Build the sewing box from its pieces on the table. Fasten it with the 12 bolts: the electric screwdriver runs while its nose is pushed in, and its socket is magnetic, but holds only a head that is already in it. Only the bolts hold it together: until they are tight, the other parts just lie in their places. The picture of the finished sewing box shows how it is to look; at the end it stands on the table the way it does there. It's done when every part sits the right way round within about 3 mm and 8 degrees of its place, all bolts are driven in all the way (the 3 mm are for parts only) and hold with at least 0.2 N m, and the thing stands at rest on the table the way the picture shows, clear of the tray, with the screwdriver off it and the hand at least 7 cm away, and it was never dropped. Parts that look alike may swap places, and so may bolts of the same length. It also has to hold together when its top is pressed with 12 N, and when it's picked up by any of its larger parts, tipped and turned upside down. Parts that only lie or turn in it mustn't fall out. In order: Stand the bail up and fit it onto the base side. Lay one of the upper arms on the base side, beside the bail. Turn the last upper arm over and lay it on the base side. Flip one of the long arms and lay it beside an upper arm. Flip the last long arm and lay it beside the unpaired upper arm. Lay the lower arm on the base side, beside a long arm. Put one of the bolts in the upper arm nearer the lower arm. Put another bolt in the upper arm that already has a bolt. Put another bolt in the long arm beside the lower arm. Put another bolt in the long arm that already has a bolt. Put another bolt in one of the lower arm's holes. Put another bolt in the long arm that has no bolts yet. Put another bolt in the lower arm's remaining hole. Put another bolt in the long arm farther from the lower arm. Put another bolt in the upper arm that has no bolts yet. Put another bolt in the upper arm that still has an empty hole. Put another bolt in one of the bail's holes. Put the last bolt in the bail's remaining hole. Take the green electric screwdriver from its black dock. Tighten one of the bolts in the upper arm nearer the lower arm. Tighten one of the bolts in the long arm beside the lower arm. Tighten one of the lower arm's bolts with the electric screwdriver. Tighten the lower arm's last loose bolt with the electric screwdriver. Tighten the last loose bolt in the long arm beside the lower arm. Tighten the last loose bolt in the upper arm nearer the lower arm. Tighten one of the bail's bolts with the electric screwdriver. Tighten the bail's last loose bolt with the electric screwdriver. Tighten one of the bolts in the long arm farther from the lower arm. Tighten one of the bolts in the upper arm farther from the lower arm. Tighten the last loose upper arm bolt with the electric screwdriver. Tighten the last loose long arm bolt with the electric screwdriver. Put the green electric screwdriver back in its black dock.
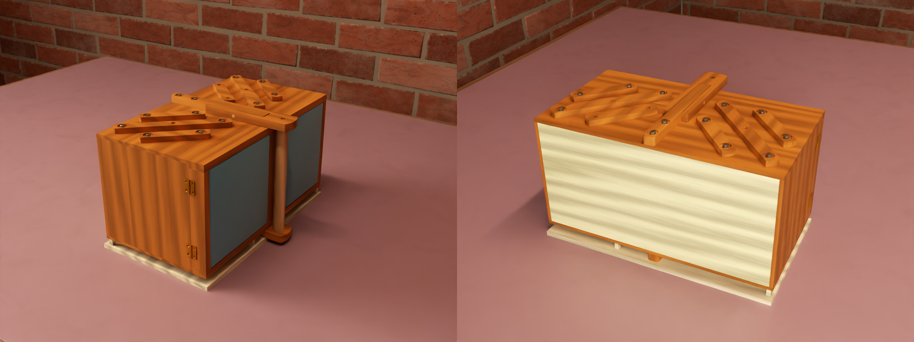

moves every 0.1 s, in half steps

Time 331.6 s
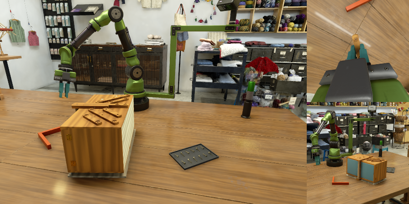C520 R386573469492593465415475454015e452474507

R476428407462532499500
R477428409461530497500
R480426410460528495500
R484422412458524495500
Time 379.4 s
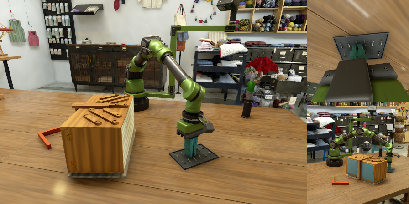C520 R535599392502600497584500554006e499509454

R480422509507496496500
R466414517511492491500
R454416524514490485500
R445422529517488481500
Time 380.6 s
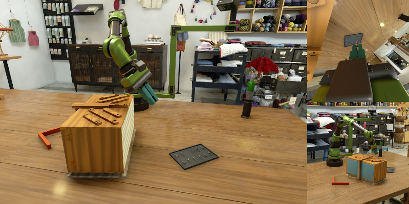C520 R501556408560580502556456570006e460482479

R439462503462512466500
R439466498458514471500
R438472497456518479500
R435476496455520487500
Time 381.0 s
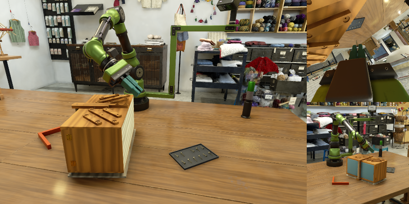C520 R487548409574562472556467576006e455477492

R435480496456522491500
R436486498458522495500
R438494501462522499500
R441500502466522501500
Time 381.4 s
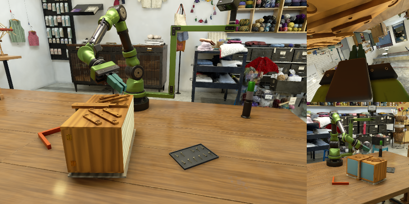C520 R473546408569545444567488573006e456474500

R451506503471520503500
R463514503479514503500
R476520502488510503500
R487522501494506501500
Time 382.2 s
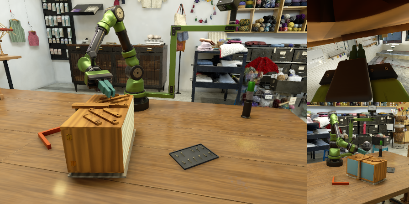C520 R464550409560535428576502565006e452475500

hold
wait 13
R499506503
R499512503
R498512501
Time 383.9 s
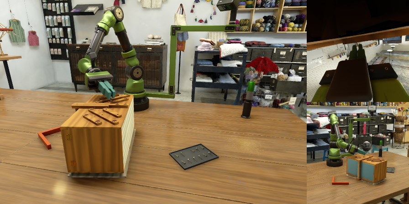C520 R464551409560535428576502565006e451475500

R500508500
R502504499
R502502499
R503502498
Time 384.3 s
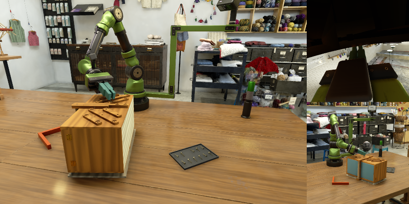C520 R464552409560535428576502565006e451476499

hold
R501502497
hold
R500502500
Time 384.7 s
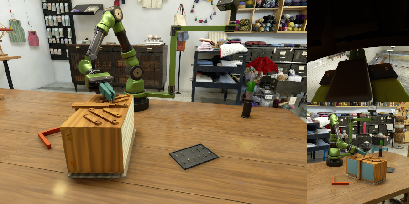C520 R464553409560536428576502565006e451476499

hold
hold
hold
hold
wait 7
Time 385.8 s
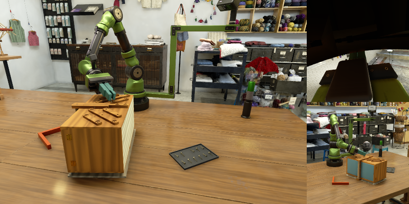C520 R464553409560535428576502565006e450476499

R498500501
hold
hold
hold
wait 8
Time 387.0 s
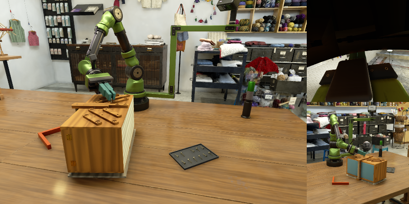C520 R464553409560535428576502565006e450476499

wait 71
R500500500500500500514
R500500500500500500504
hold
R500492500
R502482499500500500525
R517468497505494497500
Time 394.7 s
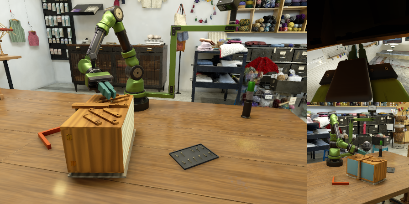C520 R464551409560535428576502565010e452475500

R537456492513486495500
R564458491526474492500
R586468492536466491500
R592486495543466494500
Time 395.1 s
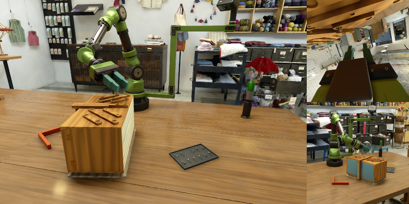C520 R477543407573543447564486576031e455475499

R589500497544468500500
R585512499546470508500
R579520501546474515500
R574528501545478522500
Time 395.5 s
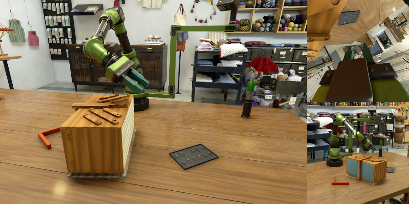C520 R495545407579559481547462579031e455478488

R572536500543484531500
R569544495538490538500
R566550490532494544500
R564558483525498548500
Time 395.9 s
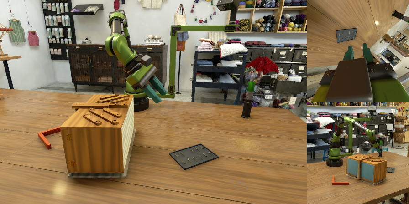C520 R511554406560579509552452571031e463484473

R567562480518504552500e569540439
R567566475508508553500
R566566471497512550500
R566570471488514544500
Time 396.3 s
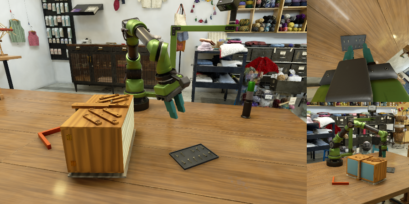C520 R523566401531594514568467565031e480493462

R565572472485514539500
R558580476483514531500
R551586480483512522500
R533580485486508512500
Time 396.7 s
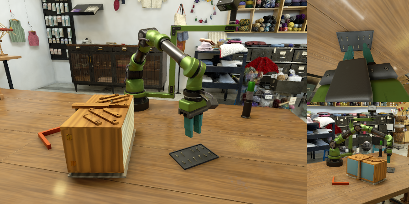C520 R538584395505600501581495559031e497503458

R517568493492504507500
R505542497
hold
hold
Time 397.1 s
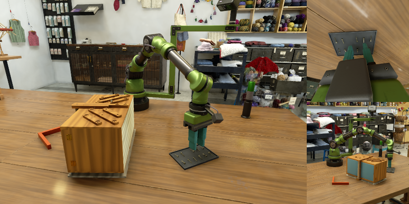C520 R541594395502600498582500557031e501507457

hold
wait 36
R500500500500500500480
R500504500
R500508500500502500500
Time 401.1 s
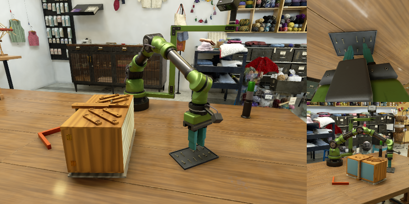C520 R540594395502600498582500557029e501507457

R498514501
R498516501500502500500
R499518498500504500500
R499520498
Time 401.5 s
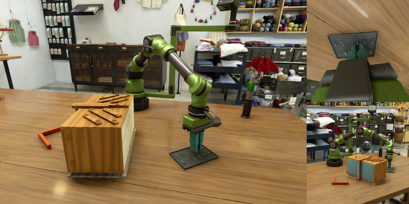C520 R540598395502600498583500556011e501509456

R499518498
R500514500
R500510500
R500508500
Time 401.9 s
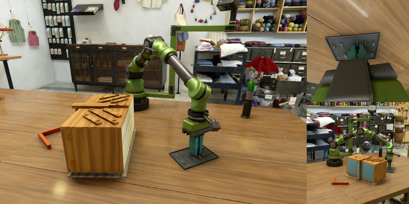C520 R540601394502600498583500555011e502510455

hold
hold
R500502500500500500489
hold
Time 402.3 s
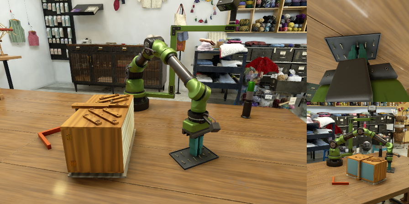C520 R540601394502600498583500555009e502510455

hold
hold
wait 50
R501492502
R495466503501500497500
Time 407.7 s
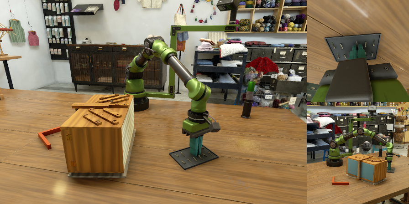C520 R540601395502600498583500555006e502510455

R487436505502498496500e474466511
R472418512508494493500
R460412519514492488500
R447414524517490481500
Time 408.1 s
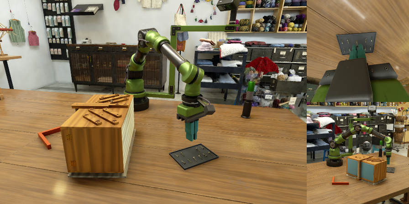C520 R535585397508600503581492558006e494501458

R439422531516486477500
R435428535515486470500
R435430540512486465500
R435434543507486461500
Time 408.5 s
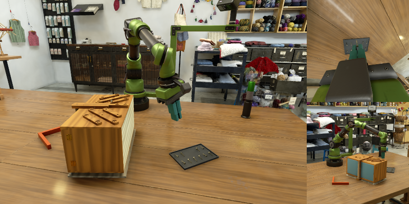C520 R523570403524596513573473563006e478490465

R435436543500486456500
R438440541491490452500
R443444538484494452500
R447448533477496453500
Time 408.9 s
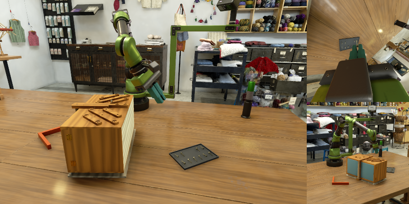C520 R509557412552584513555455570006e463481478

R449454527470500457500
R452460521465506463500
R453466515461510469500
R451474512458512476500
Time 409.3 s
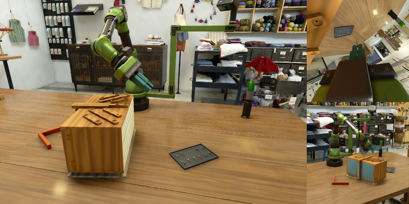C520 R497547418577564490543460581006e459476493

R450480510457516481500
R449486508456518488500
R449494508457520493500
R450502506459520496500
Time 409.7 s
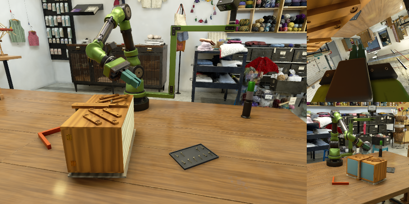C520 R486544420579547461552483584006e462473503

R454510504463520500500
R461516504471518503500
R471522503479514503500
R481526499486508504500
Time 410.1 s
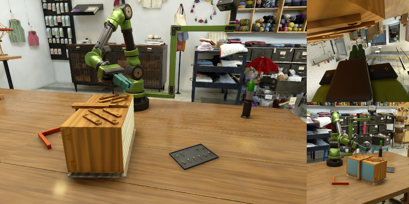C520 R477547421572537441563502578006e461472505

R490524499492504502500
R496514498
hold
R500500500
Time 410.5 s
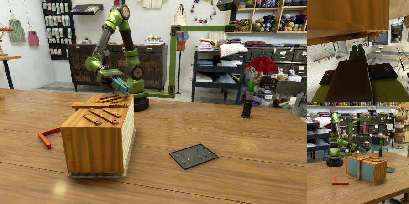C520 R476550420571536439564505577006e459473503

hold
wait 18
R500506500
R498512501
R498512501
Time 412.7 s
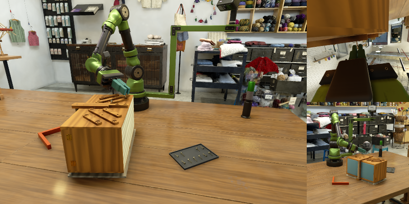C520 R476551420571536439564505577006e458473502

R500508500
hold
R502504499
hold
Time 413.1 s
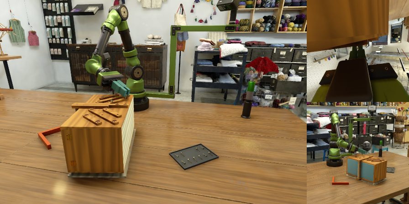C520 R476553420571536439564505577006e457474502

R503502498
hold
hold
R500502500
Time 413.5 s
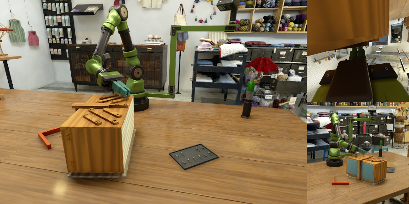C520 R476553420571536439564505577006e457474502

Re489502502
hold
hold
R500500500
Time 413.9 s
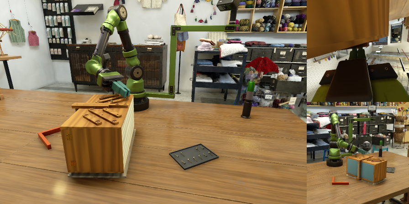C520 R476553420571536439564505577006e456474502

hold
hold
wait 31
R500500500500500500515
R500500500500500500504
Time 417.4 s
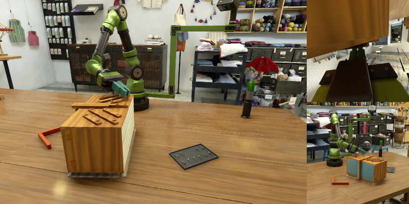C520 R476553420571536439564505577006e456474502

R500496500
R500488500
R504472500503496498521
R516456500511490496500
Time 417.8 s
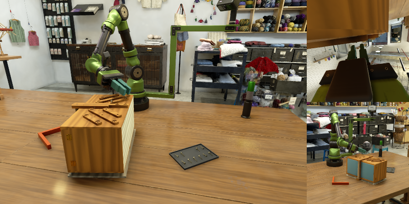C520 R476551420571536439564504577014e458473503

R534454494523482496500
R548464486534474499500
R552480479542472501500
R549496474545474506500
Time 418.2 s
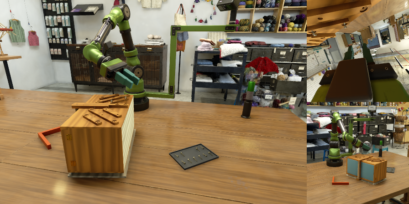C520 R486542418580546463549484586031e459473501

R547510470546478515500
R546522464545482522500
R548534459542490529500
R549544453537496536500
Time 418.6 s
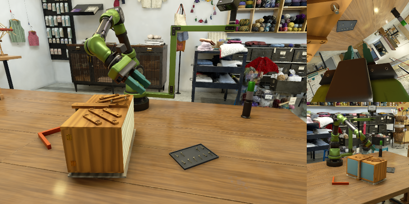C520 R496547410575566493542462583031e455479486

R551550448532500539500
R549554444525506543500
R550558443517510546500
R551560440510514545500
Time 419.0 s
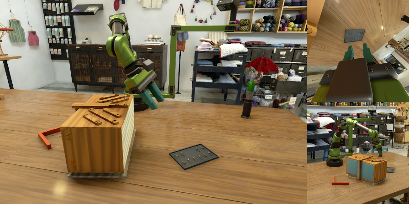C520 R506556400554584506554460574031e465488468

R554560441502516540500
R555560443496518537500
R557562446490518534500
R557566451488518530500
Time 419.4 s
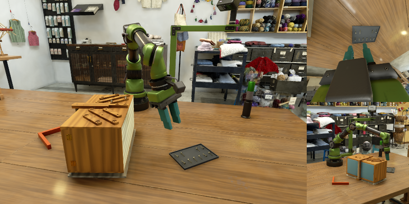C520 R519571386525597501573480566031e481499457

R554572457485516525500
R545580467484514521500
R533578476486510512500
R517570486492506507500
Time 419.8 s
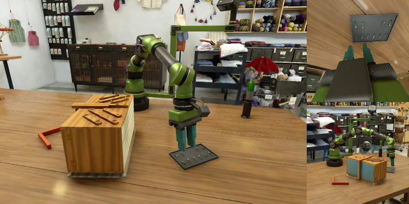C520 R530587379510599490581498559031e494509453

R506548494497504502500
R502522499
hold
hold
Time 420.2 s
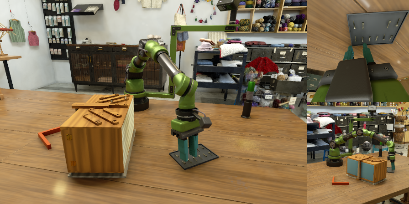C520 R531594378508599488582500558031e496512452

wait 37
R499500498500500500480
R499502498
R499506498
R499508498
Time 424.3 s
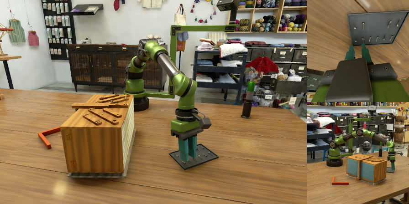C520 R530594378508599488582500558017e496512451

R497510499
R496514498
R496518498
R496516498
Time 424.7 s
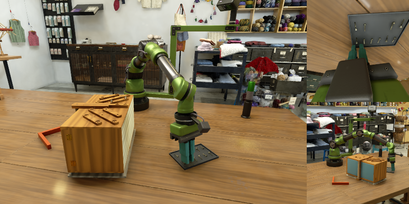C520 R530597377508599488582500558011e496514451

R497514499
R498512501e493504495
R500508500
R503502501
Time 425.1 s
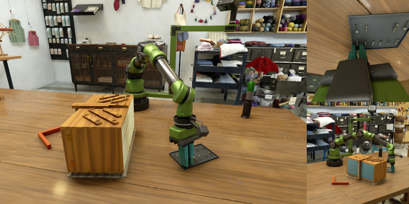C520 R529600377508599488582500558011e495515450

R506500503
R504502502
R503504501
R500506500
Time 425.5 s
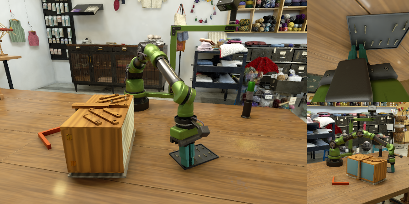C520 R530600377508599488582500558011e495515450

R500508500
R500508500500500500489
hold
R500506500
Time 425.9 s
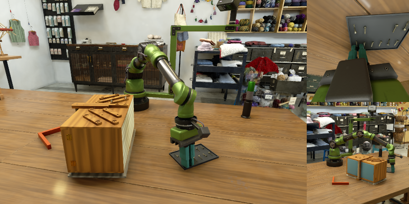C520 R530601378508599488582500558011e496515450

hold
hold
hold
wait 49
R500496500
